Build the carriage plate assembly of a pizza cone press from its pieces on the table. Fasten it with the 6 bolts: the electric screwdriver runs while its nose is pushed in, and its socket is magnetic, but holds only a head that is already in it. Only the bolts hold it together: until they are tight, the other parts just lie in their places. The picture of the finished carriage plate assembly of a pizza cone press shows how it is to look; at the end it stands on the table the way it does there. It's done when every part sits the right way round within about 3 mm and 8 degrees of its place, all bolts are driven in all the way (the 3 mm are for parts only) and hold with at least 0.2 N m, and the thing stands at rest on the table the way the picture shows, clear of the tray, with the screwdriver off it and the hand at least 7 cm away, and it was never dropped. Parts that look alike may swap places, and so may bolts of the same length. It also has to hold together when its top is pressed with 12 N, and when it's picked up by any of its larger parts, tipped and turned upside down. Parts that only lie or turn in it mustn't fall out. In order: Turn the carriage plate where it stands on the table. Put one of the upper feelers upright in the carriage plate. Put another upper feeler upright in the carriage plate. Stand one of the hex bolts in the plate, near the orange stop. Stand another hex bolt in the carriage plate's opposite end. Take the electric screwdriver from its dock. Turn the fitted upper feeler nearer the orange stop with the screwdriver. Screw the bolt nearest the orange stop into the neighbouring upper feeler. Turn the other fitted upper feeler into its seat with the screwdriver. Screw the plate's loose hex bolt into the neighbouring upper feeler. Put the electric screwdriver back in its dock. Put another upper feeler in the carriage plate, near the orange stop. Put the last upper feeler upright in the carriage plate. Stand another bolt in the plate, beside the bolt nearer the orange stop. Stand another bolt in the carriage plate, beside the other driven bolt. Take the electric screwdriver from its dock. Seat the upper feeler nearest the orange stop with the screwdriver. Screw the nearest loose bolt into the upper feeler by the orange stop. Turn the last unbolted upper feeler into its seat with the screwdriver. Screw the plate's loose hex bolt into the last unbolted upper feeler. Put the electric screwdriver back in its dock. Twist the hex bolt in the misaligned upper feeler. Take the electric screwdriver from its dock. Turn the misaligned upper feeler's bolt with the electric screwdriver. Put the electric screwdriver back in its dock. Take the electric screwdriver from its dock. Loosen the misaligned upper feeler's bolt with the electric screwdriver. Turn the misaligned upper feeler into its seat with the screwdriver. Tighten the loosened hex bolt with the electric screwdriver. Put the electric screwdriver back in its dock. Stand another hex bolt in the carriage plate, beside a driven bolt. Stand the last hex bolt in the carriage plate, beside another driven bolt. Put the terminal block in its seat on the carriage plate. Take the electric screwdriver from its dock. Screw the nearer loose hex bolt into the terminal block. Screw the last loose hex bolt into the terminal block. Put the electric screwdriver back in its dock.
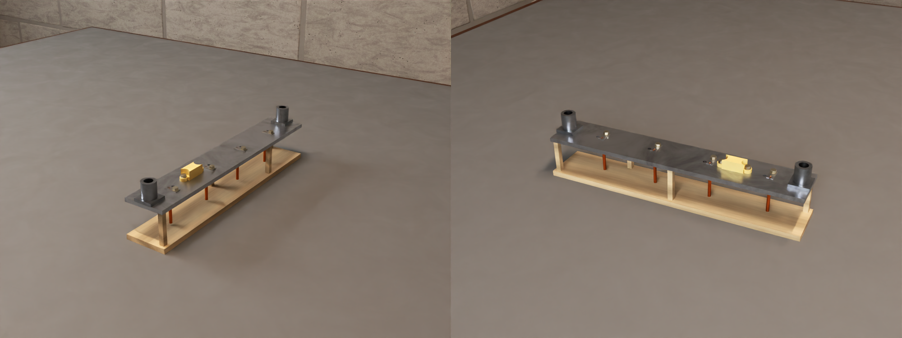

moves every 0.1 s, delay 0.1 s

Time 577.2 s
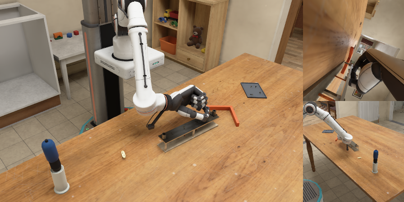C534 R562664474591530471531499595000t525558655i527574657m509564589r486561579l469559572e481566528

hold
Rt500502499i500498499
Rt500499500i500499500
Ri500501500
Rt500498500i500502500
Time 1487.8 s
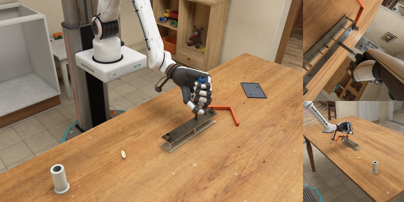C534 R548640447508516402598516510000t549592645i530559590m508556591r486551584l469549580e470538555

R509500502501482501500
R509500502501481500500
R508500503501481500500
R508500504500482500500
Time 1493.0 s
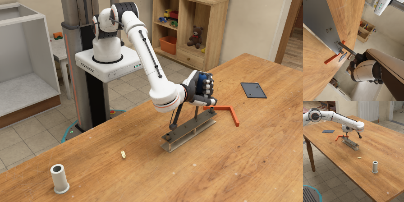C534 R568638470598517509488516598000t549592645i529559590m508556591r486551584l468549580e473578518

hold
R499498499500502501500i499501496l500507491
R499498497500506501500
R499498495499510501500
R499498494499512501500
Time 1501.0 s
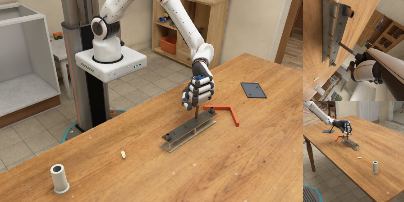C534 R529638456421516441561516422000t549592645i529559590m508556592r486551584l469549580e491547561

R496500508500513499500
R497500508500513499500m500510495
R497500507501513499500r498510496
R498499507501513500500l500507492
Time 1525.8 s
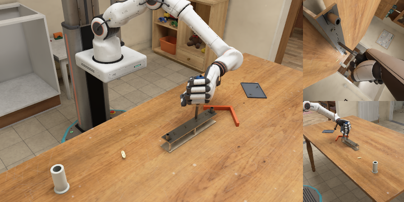C534 R525639467402516494509517402000t549592645i529559590m508556591r486551584l468549580e505566553

hold
hold
R499498500499500499500
hold
hold
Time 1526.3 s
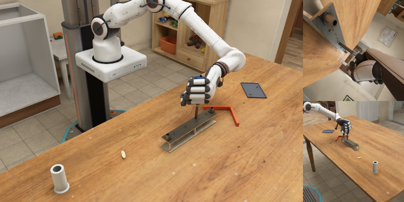C534 R525639468401516497505517402000t549592645i529559590m508556591r486551584l468549580e506569552

hold
R499499500500500498500
hold
hold
hold
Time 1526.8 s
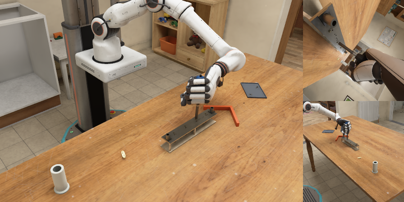C534 R525639468401517497506517402000t549592645i529559590m508556591r486551585l468549580e506569552

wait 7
Rm499511497
hold
hold
hold
R498499501m499511496
R497500502
R498501502499500499500
R499501502
hold
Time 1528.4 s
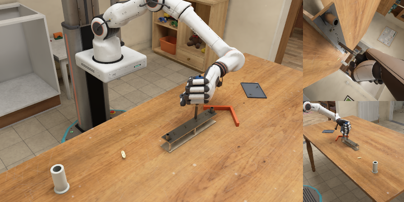C534 R525639468401517497506516402000t549592645i529559590m507556591r486551585l468549580e506568553

Ri499501496m500511496
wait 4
R498499499
R498500499
Ri500501496
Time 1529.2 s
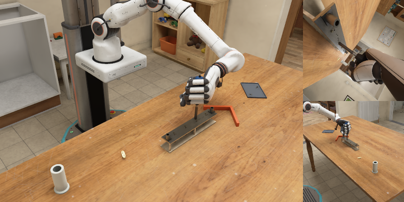C534 R524640468401517497506516401000t549592645i529559590m508556591r486551585l468549580e506568553

R499500500
hold
hold
R500499500
hold
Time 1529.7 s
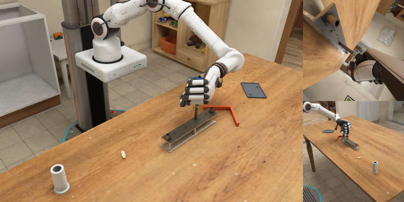C534 R524640468402517497506516401000t549592645i529559590m508556591r486551585l468549580e506568552

R499499501
R498499501
hold
R498499500
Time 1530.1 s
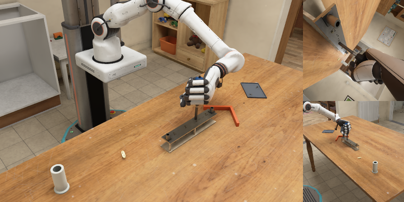C534 R525640468402517497506516401000t549592645i529559590m508556591r486551585l468549580e506569552

R498500500
R498500499
R498500499
hold
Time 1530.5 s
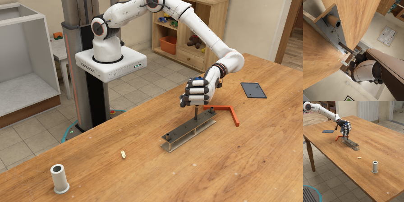C534 R524641468402517497506516401000t549592645i529559590m508556591r486551585l468549580e506569552

R499500500
Rm499511495
R499499499499497500500
R498499497499495500500
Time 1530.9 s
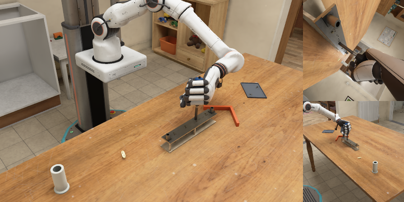C534 R524641468402518497506517402000t549592645i529559590m508556591r486551585l468549580e506568552

R498499496499494500500
R499499496500493500500
R499499496500493500500
R498499496499493500500
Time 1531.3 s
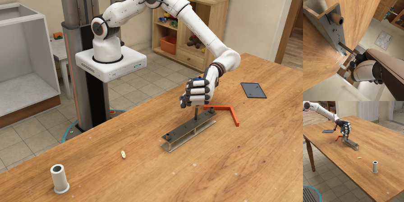C534 R525641466402517487515516403000t549592645i529559590m507556591r486551585l468549580e504565554

R498499497499493500500
R499499497499494500500m500511496
hold
hold
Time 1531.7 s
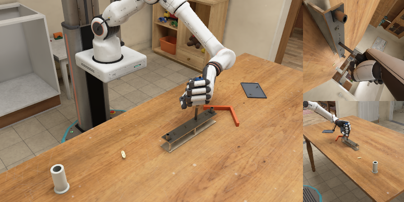C534 R525641464404517478524516404000t549592645i529559590m508556591r486551585l468549580e502561556

hold
Rr498510496l501507492
hold
hold
hold
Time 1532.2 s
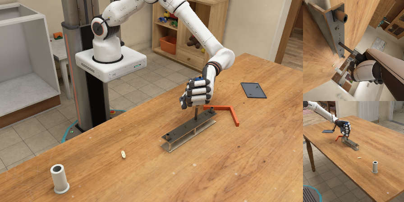C534 R525641464404517477526516405000t549592645i529559590m508556591r486551585l469549580e502560556

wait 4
Rl500507491
Rm499511496
R499499499500499500500
R499499497499494500500i500501496
R500499495498487500500
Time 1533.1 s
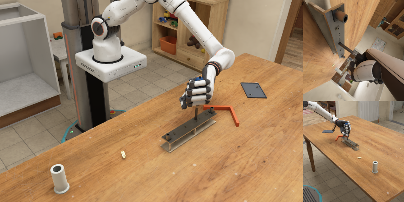C534 R525641464404517477526516405000t549592645i529559590m508556591r486551585l468549580e502560556

R501499493499484500500r499510495
R501499492499483500500
R502499491500483499500
R502499491500483499500
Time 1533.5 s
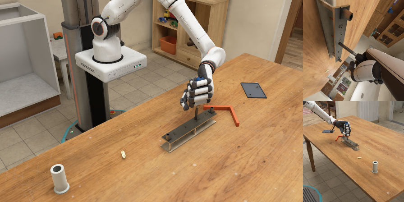C534 R527640459412516456546515413000t549592645i529559590m507556591r486551584l468549580e497553559

R502499492500483499500
R503499492500483499500
R504499492500483499500m500511496
R504499493500483499500
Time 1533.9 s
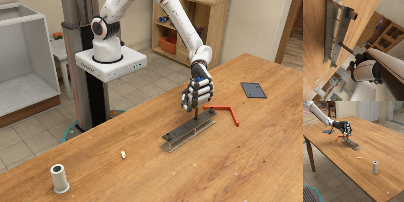C534 R530640455425516435567515427000t549592645i529559590m507556591r486551584l468549580e491547561

R504499493500483499500
R505499493500483499500
R505499494500483499500
R506499494500483499500
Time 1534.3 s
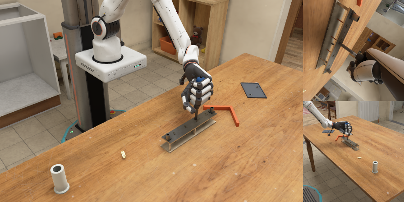C534 R533640451444515419583515446000t549592645i529559590m508556591r486551584l468549580e484542561

R506499494501483499500
R507499495501483499500
R507499496500483499500r499511496
R508499496500482499500
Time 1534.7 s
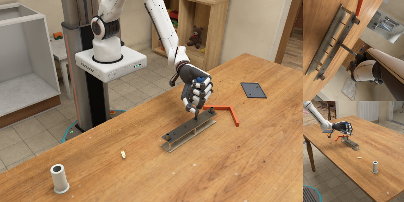C534 R538640449466516407594515468000t549592645i529559590m508556591r486551584l468549580e478539560

R508499497501483499500
R508499497501483499500
R508499498500483499500
R508499499500483499500
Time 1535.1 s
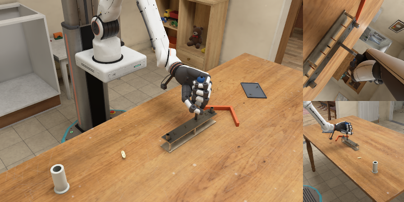C534 R543640447490515402599515493000t549592645i529559590m508556591r487551585l468549580e473538557

R505499499501489499500
hold
hold
hold
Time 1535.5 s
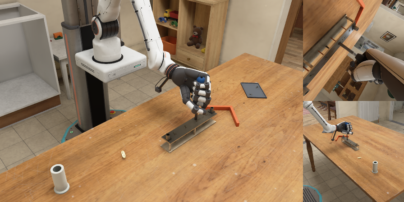C534 R547640447506516401599514508000t549592645i529559590m508556591r487551585l468549580e470538555

hold
R502498501500495500500
R507498501499488500500r498510495
R509499500499483499500
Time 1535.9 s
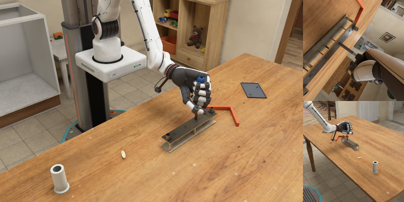C534 R547640447507516402599514509000t549592645i529559590m508556591r487551585l468549580e470538554

R509499500500482500500
R509499501501482500500m499511497
R509499502501482499500
R508499502500482499500
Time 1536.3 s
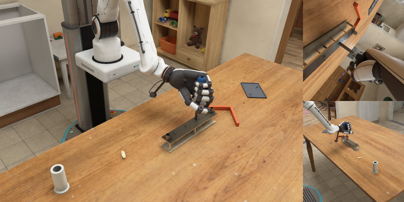C534 R553640448533515407592515536000t549592645i529559590m508556591r486551584l468549580e467540549

R508499503500482499500
R509499503500482500500
R509499504500482500500
R508499504500482499500
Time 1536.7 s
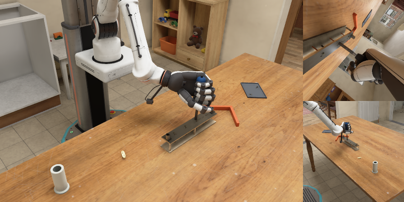C534 R558640451557515419579515559000t549592645i529559590m508556591r486551584l468549580e465543542

R508499505500482499500
R507499505500482500500m499511496
R507499506499482500500
R507498507499482499500
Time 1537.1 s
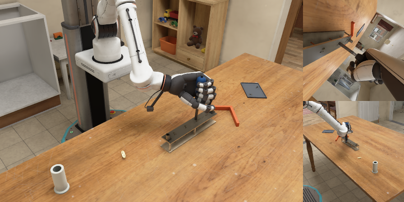C534 R562640454576515437561515578000t549592645i529559590m508556591r486551584l468549580e464549535

R506498507500482499500
R506499507500482499500
R506499508499482500500
R505499509499483500500
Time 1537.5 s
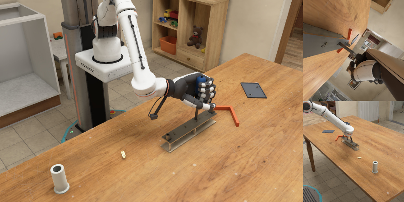C534 R565640459590515460538514591000t549592645i529559590m507556591r486551584l468549580e466558528

R504498509499482499500i499500496
R504498509499482499500m500511496
R504499509500482499500
R503499510500482499500
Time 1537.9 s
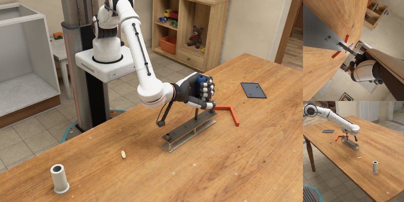C534 R567640464598515484513515598000t549592645i529559590m508556591r486551584l468549580e469567522

R502498510499482499500r499511496
R501499508499486499500
hold
hold
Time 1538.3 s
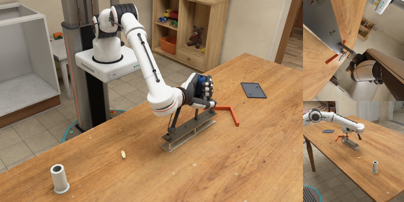C534 R567640469599515509489514598000t549592645i529559590m508556591r486551585l468549580e473580517

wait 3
Rm499511496
Ri500501495
hold
hold
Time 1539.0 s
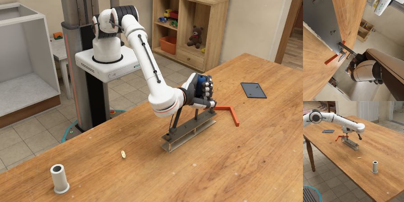C534 R567640469598514510488514598000t549592645i529560590m508556591r486551585l468549580e473581517

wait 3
R500498501r498510495
hold
R499496501
R499494501
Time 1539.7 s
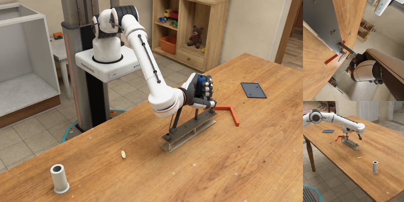C534 R567640469599514510488514598000t549592645i529560590m508556591r486551584l468549580e473581517

R499493498499504500500
R499494495499509501500
R498497494500513502500
R498498494500515502500
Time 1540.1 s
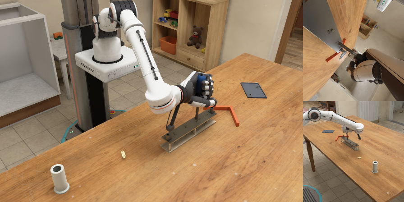C534 R567638467599513501497515599000t549592645i529559590m508556591r486551584l468549580e471576518

R498498494499515502500
R497498494499515503500
R496497493500515503500
R495497493500515502500
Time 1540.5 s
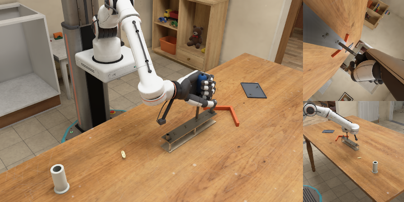C534 R567638463596515478520516597000t549592645i529559590m508556591r486551584l468549580e468565524

R495498494500515502500
R496498495501515502500
R496498495501515501500r499511496
R495499495500514501500
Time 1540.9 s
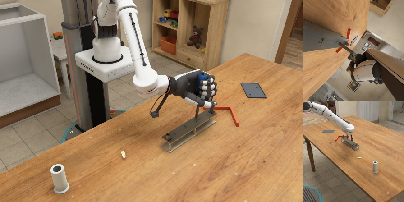C534 R565638458589515457541516590000t549592645i529559590m508556591r486551584l468549580e466556530

R494499495500514501500
R493499495501514501500
R493499496501514501500
R493499496501515501500i500500496
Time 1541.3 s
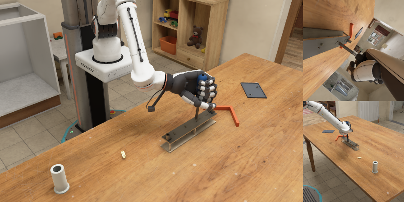C534 R563638455579515441557516580000t549592645i529560590m508556591r486551585l468549580e464549535

R493499496501515501500
R492499497501514501500r498510496
R492499497501514501500
R492498497500514501500
